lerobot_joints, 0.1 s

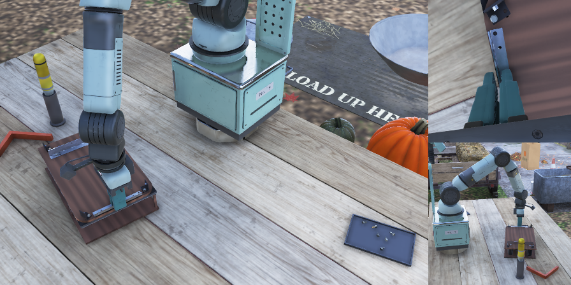R joints -2 51 14 104 -25 28 -131, 470 73 89, 0 -2 -100, -25 -97 2, 9. Camera 835 708 871, -56 -51 -66, -67 75 -1
{"j1.pos": -2.5, "j2.pos": 51.0, "j3.pos": 13.9, "j4.pos": 103.6, "j5.pos": -25.4, "j6.pos": 28.4, "j7.pos": -131.4, "grip.pos": 9}

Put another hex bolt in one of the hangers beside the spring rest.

{"j1.pos": -2.5, "j2.pos": 49.9, "j3.pos": 14.4, "j4.pos": 103.8, "j5.pos": -25.0, "j6.pos": 29.4, "j7.pos": -131.3, "grip.pos": 10}
